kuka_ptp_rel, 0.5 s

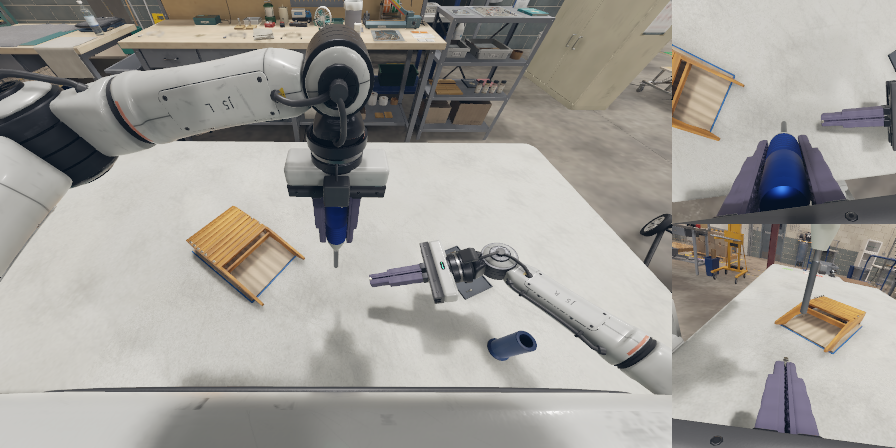R joints 13 49 -38 97 -61 58 -93, 371 -94 102, 0 93 -36, 100 2 4, 2. L joints 92 14 -81 102 -87 99 88, 385 0 274, 0 0 -100, -1 -100 0, 37. Torso joints 409. Base. Head 0 52. Camera 145 0 610, 62 0 -79, 0 -100 0

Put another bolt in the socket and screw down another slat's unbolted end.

R: PTP_REL {A1 -2.04, A2 -6.94, A3 0.40, A4 -3.15, A5 4.86, A6 0.54, A7 -3.93}
R: GRIP(0.5)
L: PTP_REL {A1 0.27, A2 -5.59, A3 -0.39, A4 -0.12, A5 0.16, A6 -0.54, A7 5.48}
L: GRIP(0.1)
